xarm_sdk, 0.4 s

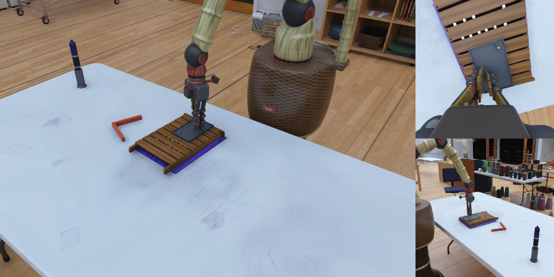R 511 -152 80, 0 0 -100, -32 -95 0, 11. Base. Camera 1427 565 828, -66 -48 -58, -59 81 0
arm.set_servo_cartesian([510.5, -152.0, 80.0, 179.9, -0.2, -18.9])
arm.set_gripper_position(71)
base.move(0.0, 0.0, 0.0)

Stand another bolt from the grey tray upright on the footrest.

arm.set_servo_cartesian([482.0, -148.8, 74.8, 180.0, -0.3, -18.5])
base.move(0.2, 0.1, 0.0)
